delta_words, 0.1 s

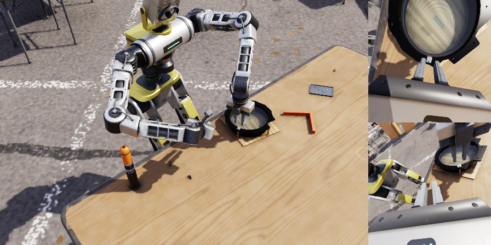R 12 1033 1085, 26 51 82, 90 18 -40, 13. L 163 1096 1153, 1 100 2, 82 1 -57, 22. Base. Camera 1188, -5 68 73, 100 8 0

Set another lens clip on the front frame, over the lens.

R left 9 down 7 near 20 tipnear 8 ccw 3 tipright 2
